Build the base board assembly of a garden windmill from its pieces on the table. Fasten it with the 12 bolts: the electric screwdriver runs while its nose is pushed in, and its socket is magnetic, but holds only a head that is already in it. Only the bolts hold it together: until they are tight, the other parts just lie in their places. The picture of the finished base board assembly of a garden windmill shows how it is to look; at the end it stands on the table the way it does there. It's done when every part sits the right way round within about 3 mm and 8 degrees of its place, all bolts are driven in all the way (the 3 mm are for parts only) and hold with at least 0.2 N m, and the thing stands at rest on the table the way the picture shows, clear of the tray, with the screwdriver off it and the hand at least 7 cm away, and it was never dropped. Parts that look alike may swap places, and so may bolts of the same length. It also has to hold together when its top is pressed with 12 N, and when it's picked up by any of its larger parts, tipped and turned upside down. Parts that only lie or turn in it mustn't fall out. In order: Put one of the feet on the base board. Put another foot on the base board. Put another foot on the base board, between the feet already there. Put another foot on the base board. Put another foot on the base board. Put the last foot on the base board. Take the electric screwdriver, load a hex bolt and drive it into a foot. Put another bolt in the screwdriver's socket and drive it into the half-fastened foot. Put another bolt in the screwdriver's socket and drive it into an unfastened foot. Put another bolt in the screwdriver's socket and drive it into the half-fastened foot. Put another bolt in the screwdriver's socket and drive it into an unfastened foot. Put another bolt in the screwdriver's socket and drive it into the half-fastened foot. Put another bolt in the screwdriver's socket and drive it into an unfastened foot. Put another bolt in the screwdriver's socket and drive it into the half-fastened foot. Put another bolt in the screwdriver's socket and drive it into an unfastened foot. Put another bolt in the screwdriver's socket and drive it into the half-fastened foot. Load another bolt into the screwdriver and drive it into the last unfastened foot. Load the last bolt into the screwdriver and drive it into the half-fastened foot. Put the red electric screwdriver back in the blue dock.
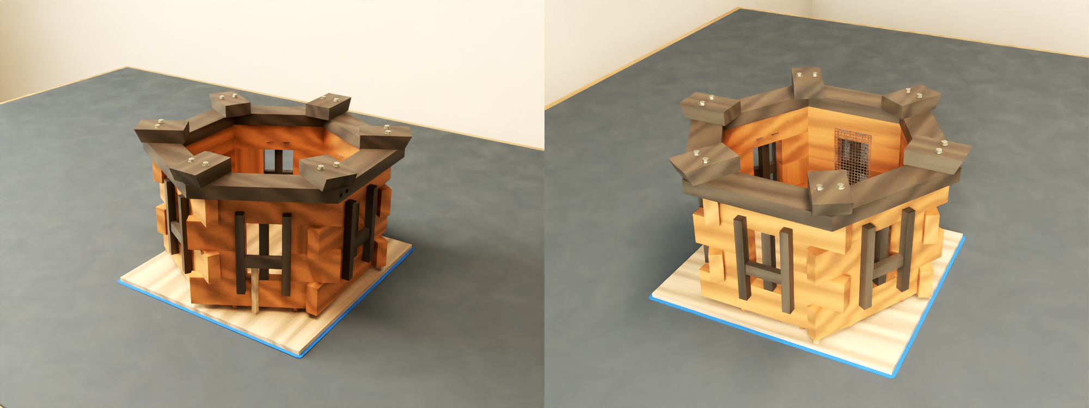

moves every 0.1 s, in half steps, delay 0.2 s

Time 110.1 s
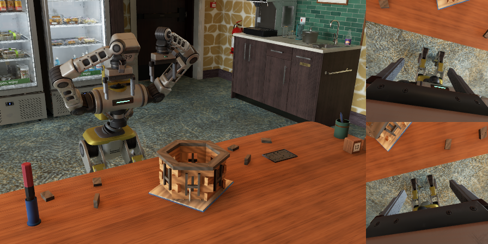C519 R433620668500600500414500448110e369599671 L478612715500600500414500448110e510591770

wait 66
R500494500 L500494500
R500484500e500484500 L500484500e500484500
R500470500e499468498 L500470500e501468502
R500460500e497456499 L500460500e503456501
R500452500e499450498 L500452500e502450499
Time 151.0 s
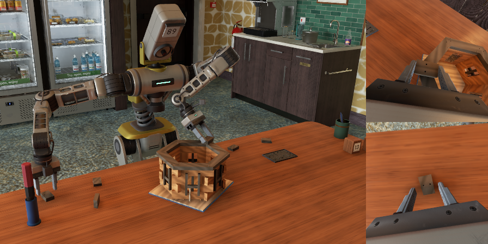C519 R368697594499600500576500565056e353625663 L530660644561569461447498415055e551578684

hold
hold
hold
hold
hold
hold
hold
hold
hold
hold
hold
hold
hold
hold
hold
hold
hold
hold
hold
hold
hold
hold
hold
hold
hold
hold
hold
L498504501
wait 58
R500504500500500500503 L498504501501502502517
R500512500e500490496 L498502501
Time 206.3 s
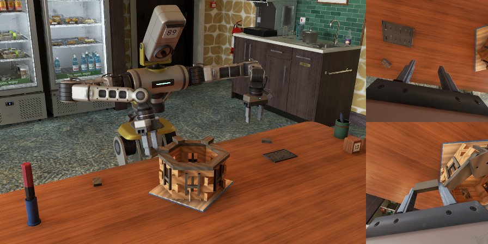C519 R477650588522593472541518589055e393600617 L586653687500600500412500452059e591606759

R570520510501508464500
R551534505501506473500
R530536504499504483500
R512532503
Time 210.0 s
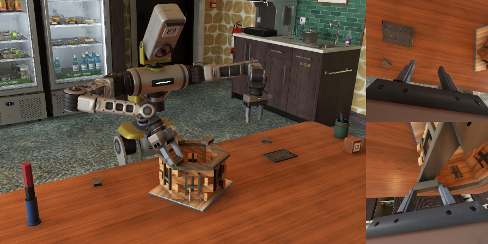C519 R497659590551580469552500586055e398607615 L586653687500600500412500452059e591605759

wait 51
R500504500499500503517 L505504497499498498500
L514510498497494495500
R501498502 L527522501498488490500
L540534506498482486500
R500494500 L549544515496476482500
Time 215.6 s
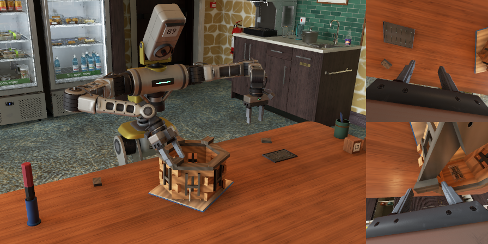C519 R497660590551580469552500586072e398608615 L587654687502600499413501450059e591605759

R498490501 L553554529494472477500
R495480503 L548558546493470475503
R487472506503502501500 L539556561491468476500
R474468510505504502503 L530552570488468475495
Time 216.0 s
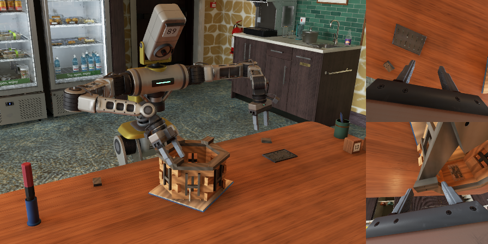C519 R497659590551581469552501586072e398607615 L598664690516599498424511436059e590608764

R456470518509508505500 L522548576487470475500
R436478527512512508493 L514544579487472475500
R418492533517514508500 L510542584484472474500e449512576
R408510534520518511497e437500535 L505542583482472475500
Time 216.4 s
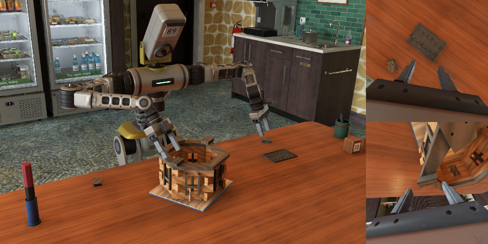C519 R491652593548583470555498584075e393605617 L605676705535594496445517419057e583612779

R407524536519520513500 L503538584482472475500e440502567
R407532536518520511497e440510543 L500536586482474475500
R407540536519520513500 L498536587480474476500e432504558
R408544534517520514497e447514548 L498532578479478479500
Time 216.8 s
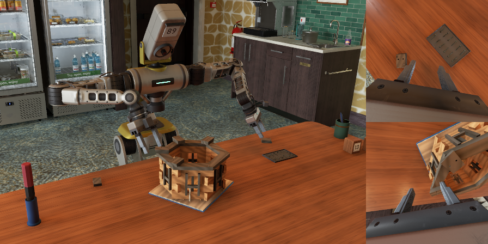C519 R472653600539589476565492575065e380606624 L606685724553585494467514407057e572612794

R410550535517522514500 L503532565483482482500
R412548534517522512500 L509528549487486486500e484492509
R410558535517522514500e457518555 L512526530492492493500e508488494
R414556533516520515497 L511518515496496495500e517490488
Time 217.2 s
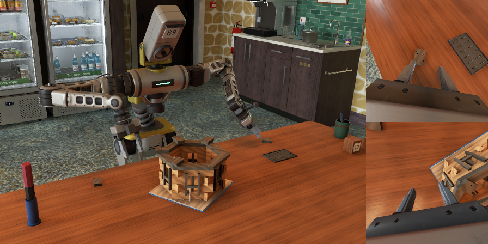C519 R452662608527595483577489563059e367610636 L606692741567574492485504401057e559612805

R416558532514520516507 L511512506
R418560531514522516500 L507508501e514498492
R418560529512522517500
R425562528511520515500
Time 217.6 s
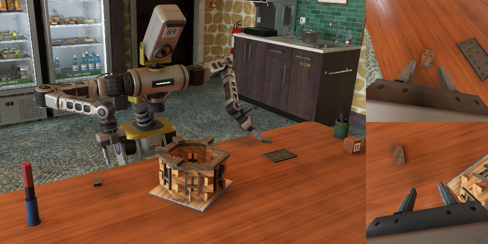C519 R433675616515599491587491548056e358614648 L609697745570571492489500401057e561610803

R436560527510518513500
R452552520507514510500
R470544512503510507500e498504505
R483534506
